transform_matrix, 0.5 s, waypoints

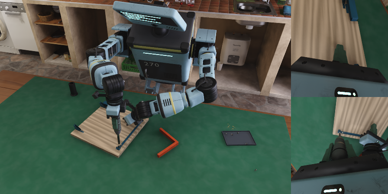R 646 -75 187, 0 -4 -100, -98 -18 0, 35. L 460 -99 29, -33 -58 -74, -86 50 0, 0. Base. Camera 1317 261 889, -76 -23 -60, -27 96 -1
right matrix: 0.175 -0.985 0.004 0.646 -0.984 -0.175 -0.036 -0.075 0.036 0.002 -0.999 0.187; gripper: 0.035
left matrix: -0.376 -0.864 -0.335 0.460 -0.642 0.504 -0.578 -0.099 0.668 -0.003 -0.744 0.029; gripper: 0.000
base: 0.000 0.000 0.000

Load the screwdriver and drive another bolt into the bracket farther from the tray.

right matrix: 0.175 -0.985 0.004 0.646 -0.984 -0.175 -0.035 -0.075 0.036 0.002 -0.999 0.188; gripper: 0.025
left matrix: -0.376 -0.864 -0.334 0.460 -0.645 0.503 -0.576 -0.099 0.666 -0.001 -0.746 0.027
